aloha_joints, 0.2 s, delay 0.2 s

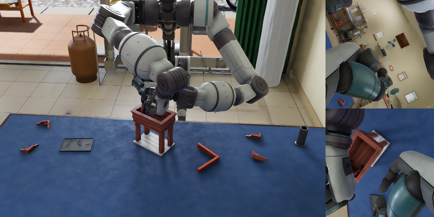R joints 132 5 -118 56 117 -115 -17, 733 -61 1088, -55 -79 -28, 1 33 -94, 2, tips 24 42 133, 27 75 135, 9 54 93. L joints 68 34 -51 110 142 -36 18, 567 -116 1117, -65 -73 22, -75 66 -4, 0, tips 48 -77 128, 30 -52 80, 7 -50 81. Torso joints 436. Base. Camera 1868 103 1803, -83 -6 -55, -7 100 0
[1.187, 0.601, -0.894, 1.916, 2.479, -0.637, 0.308, 0.00, 0.048, -0.077, 0.128, 0.030, -0.052, 0.080, 0.007, -0.050, 0.081, 2.295, 0.082, -2.052, 0.979, 2.043, -2.010, -0.292, 0.02, 0.024, 0.042, 0.133, 0.027, 0.075, 0.135, 0.009, 0.054, 0.093, 0.436, 0.000, 0.000, 0.000]

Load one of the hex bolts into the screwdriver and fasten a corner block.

[1.191, 0.603, -0.897, 1.917, 2.475, -0.636, 0.309, 0.00, 0.046, -0.079, 0.126, 0.031, -0.058, 0.071, 0.008, -0.055, 0.074, 2.296, 0.082, -2.052, 0.981, 2.043, -2.009, -0.291, 0.02, 0.025, 0.043, 0.133, 0.027, 0.074, 0.135, 0.009, 0.054, 0.092, 0.436, 0.000, 0.000, 0.000]
